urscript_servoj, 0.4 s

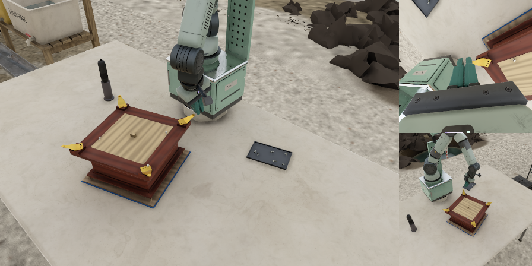R joints -59 29 -26 124 22 51 114, 241 183 976, -31 -11 -95, 95 -14 -29, 6. Camera 862 762 1583, -56 -52 -64, -68 73 0
servoj([-1.0257, 0.5046, -0.4465, 2.1586, 0.3785, 0.8900, 1.9971])
rq_move(239)

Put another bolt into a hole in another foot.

servoj([-1.1707, 0.6377, -0.6289, 2.1417, 0.3122, 0.7735, 2.3298])
rq_move(255)
